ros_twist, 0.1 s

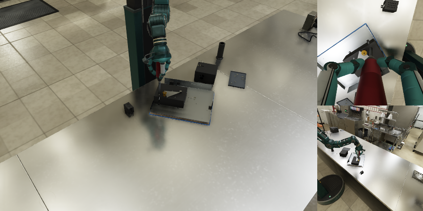R 438 -355 214, -4 1 -100, -88 47 4, 28, tips 0 -21 151, 21 12 152, -20 11 151. Base. Camera 1154 -1002 932, -54 48 -69, 67 74 0

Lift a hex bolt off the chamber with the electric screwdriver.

twist: {linear: {x: 0.008, y: -0.042, z: -0.097}, angular: {x: -0.02, y: -0.08, z: -0.09}}
gripper: {position: 0.013}
thumb: {thumb_x: 0.000, thumb_y: 0.000, thumb_z: 0.000}
index: {index_x: 0.000, index_y: 0.000, index_z: 0.000}
middle: {middle_x: 0.000, middle_y: 0.000, middle_z: 0.000}
cmd_vel: {linear: {x: 0.000, y: 0.000}, angular: {z: 0.00}}
